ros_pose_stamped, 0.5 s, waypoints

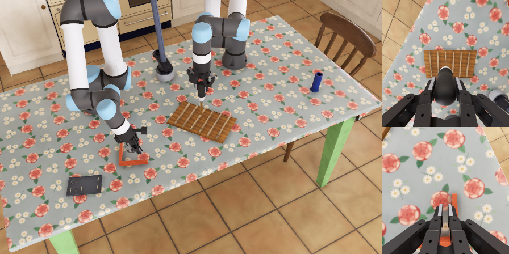R 511 -337 837, 15 33 -93, 92 -40 0, 9. L 473 -1 1053, 1 0 -100, -79 -62 -1, 36. Camera 1603 -565 2151, -62 28 -73, 42 91 -1
right_pose: {position: {x: 0.5108, y: -0.3366, z: 0.8365}, orientation: {x: -0.822, y: -0.540, z: -0.153, w: 0.098}}
right_gripper: {position: 0.0088}
left_pose: {position: {x: 0.4732, y: -0.0012, z: 1.0529}, orientation: {x: -0.900, y: 0.437, z: -0.006, w: 0.002}}
left_gripper: {position: 0.0356}

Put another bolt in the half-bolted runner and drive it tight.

right_pose: {position: {x: 0.5089, y: -0.4335, z: 0.8377}, orientation: {x: -0.958, y: -0.267, z: -0.104, w: 0.026}}
right_gripper: {position: 0.0094}
left_pose: {position: {x: 0.4732, y: -0.0012, z: 1.0539}, orientation: {x: -0.900, y: 0.437, z: -0.006, w: 0.002}}
left_gripper: {position: 0.0264}
